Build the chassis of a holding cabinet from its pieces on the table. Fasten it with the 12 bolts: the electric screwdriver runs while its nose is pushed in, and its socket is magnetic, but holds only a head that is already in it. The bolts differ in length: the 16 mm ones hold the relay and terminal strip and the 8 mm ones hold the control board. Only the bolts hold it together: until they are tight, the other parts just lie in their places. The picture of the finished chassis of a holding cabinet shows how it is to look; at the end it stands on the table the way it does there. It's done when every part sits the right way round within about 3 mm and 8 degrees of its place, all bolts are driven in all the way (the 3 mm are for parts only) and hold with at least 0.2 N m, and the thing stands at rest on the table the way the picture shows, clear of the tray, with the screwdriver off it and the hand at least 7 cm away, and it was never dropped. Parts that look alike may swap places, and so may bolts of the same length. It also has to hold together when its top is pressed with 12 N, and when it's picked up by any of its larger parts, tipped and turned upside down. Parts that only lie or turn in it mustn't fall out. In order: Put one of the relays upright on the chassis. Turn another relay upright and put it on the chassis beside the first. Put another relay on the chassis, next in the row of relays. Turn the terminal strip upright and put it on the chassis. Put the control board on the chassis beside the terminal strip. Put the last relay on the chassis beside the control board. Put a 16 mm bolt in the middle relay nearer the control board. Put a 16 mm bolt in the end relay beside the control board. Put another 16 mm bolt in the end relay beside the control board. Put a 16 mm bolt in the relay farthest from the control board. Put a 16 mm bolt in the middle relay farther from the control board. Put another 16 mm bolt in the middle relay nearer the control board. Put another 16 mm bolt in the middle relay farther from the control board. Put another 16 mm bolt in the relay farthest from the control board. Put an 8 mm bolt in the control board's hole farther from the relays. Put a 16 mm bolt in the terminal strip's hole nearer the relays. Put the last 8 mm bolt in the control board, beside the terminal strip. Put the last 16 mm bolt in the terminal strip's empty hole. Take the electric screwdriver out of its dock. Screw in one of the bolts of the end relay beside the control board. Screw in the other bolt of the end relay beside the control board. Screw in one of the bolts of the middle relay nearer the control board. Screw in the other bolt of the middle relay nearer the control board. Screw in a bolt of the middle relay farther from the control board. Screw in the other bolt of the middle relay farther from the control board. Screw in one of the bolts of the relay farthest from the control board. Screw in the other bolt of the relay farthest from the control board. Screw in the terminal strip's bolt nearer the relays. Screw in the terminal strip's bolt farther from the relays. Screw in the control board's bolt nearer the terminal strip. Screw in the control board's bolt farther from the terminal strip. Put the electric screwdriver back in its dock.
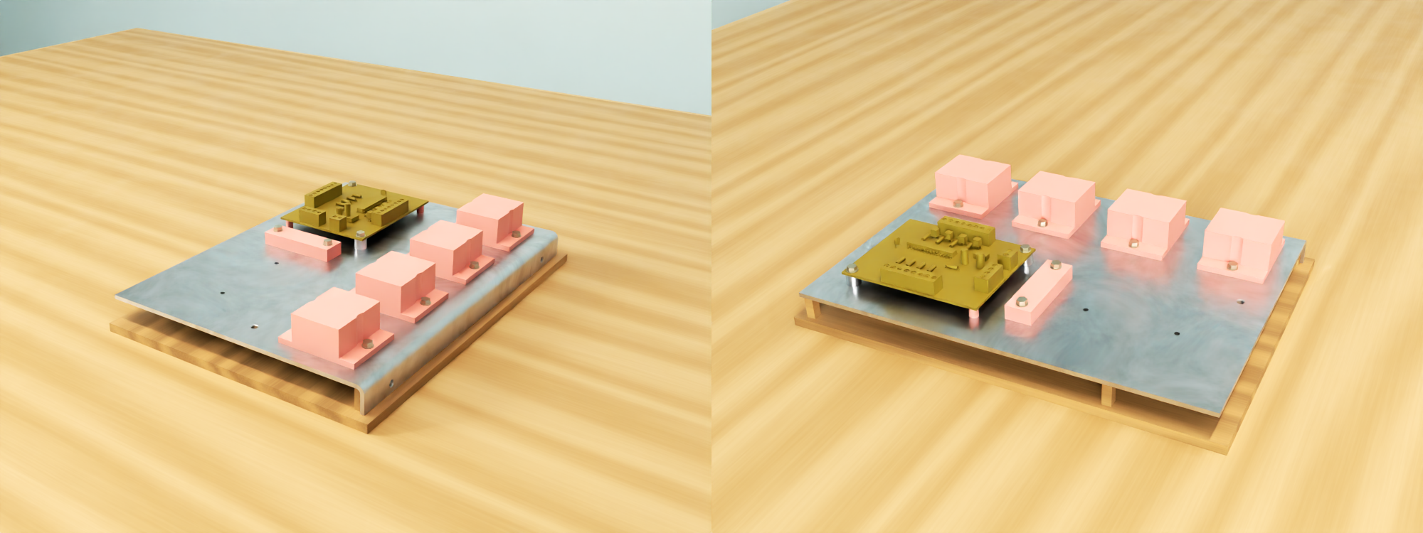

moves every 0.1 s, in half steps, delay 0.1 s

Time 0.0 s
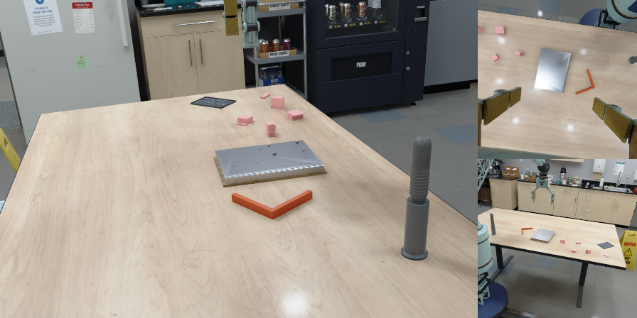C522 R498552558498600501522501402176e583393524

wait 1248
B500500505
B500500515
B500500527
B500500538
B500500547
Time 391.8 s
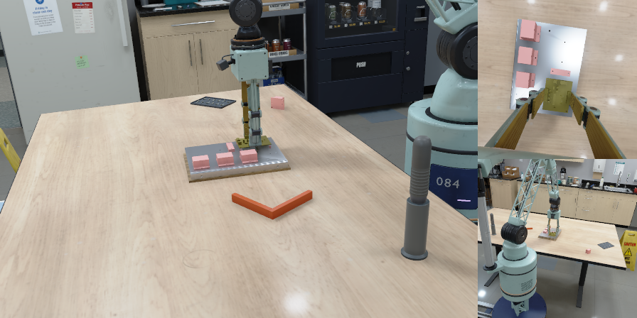C522 R502623595500600499483501599068e556432591

R501504498
hold
R500504500
hold
hold
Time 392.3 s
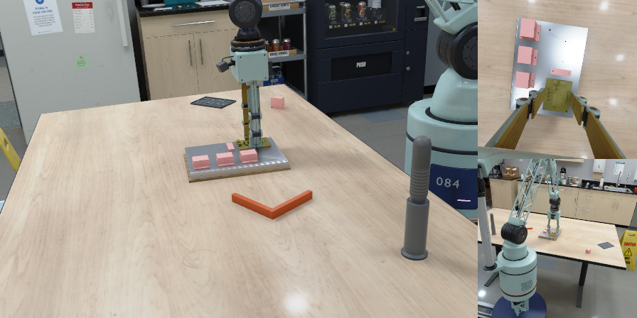C522 R502623595500600499483501599068e555433591

R500500500500500500500
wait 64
R500500500500500500514
hold
hold
hold
hold
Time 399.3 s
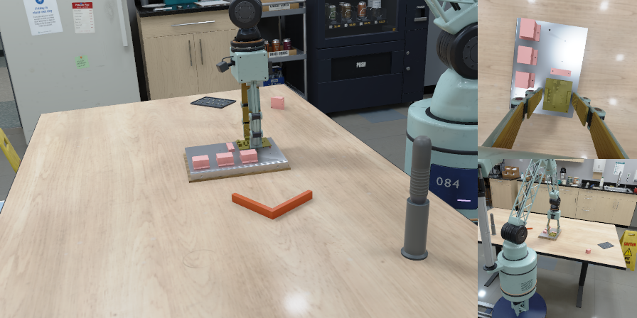C522 R502623595500600499483501599082e555433591

R500494500
R500484500
R502468504500496500500
R504452509502492501497
R510452521503482499500
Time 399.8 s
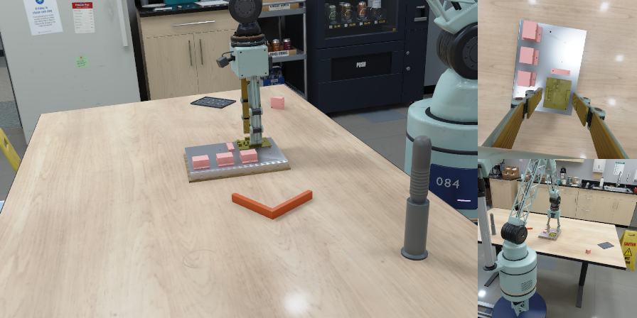C522 R502619595500600499481501598083e558431591

R516466534504470498497
R520482543504462498500
R523488546506460499500
R524488544504462500500
R524488541506462499496
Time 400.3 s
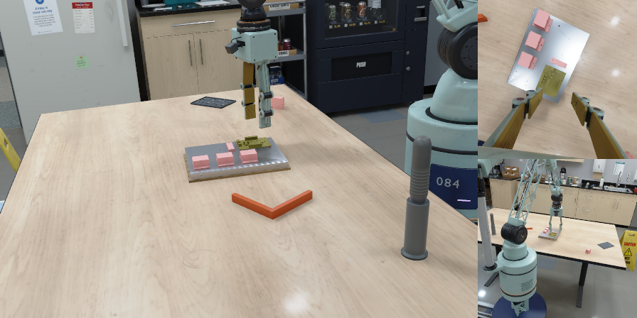C522 R507612605500600502454498589079e567426594

R524486544506462499500
R523488543507460500500
R523488546506460502500
R523490543506460502497
R523488546506462502500
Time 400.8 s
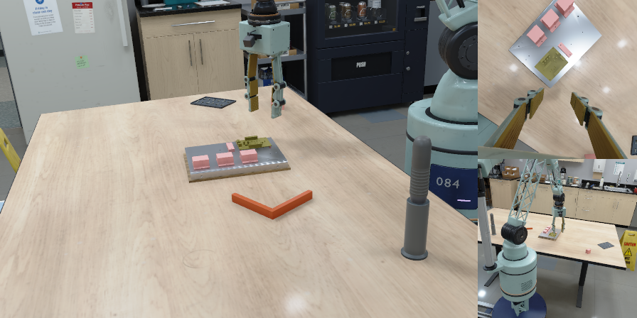C522 R512609616497600505426494567071e574423598

R522488544506462502500
R520486543507462500500
R515488543506462499497
R515488543506462502500
R515488543506462502500
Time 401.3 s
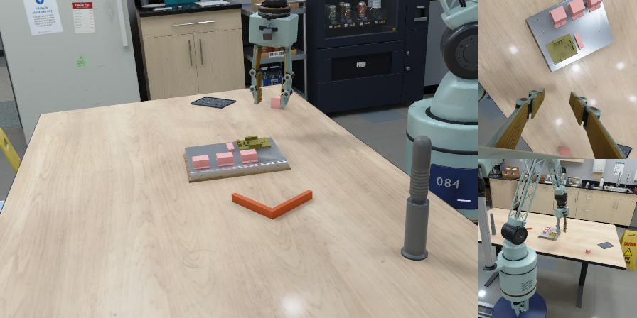C522 R518605628492599508406490534069e583419604

R515488540506462502500
R513490544506462502497
R510490544506462502500
R508490543506462502500
R507490542506462502500
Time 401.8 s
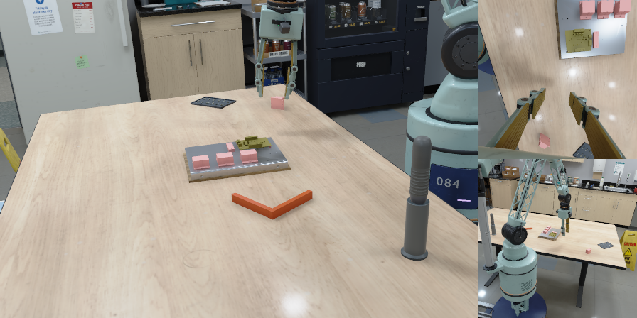C522 R520603638488599508401487503066e588418607

R507492542506462502497
R505492544506460502500
R504494543506460502500
R504492543505462503500
R500494540505462503497
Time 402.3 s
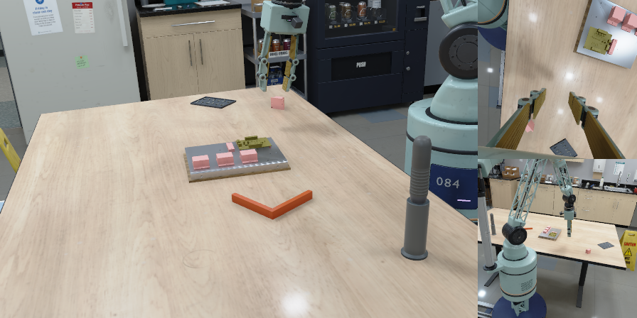C522 R522601648483598507406486468063e592417612

R501494543505462503500
R499494542505462503500
R500494540506462506500
R498496541506462506500
R499498542507462504500
